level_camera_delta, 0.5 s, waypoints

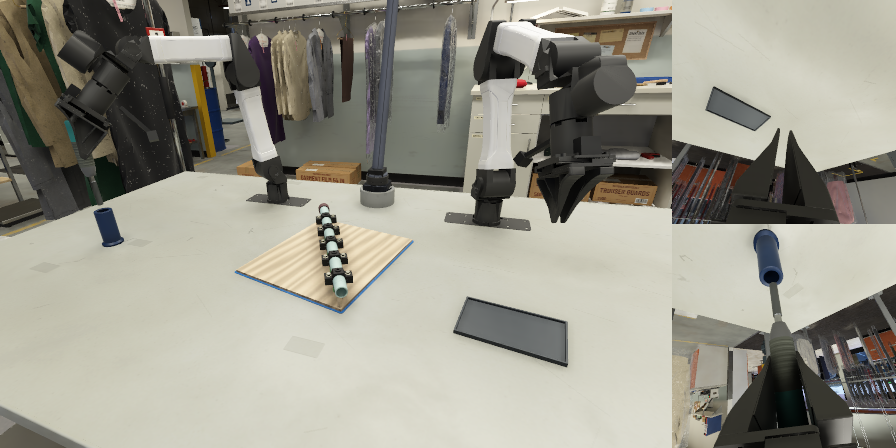R -565 159 799, -58 70 -42, 57 -1 -82, 31. L 366 253 564, -2 91 -42, 100 0 -5, 12. Camera 381, -2 41 91, 100 4 0

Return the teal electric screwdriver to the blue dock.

R498539498501501500490 L500500500500500500501
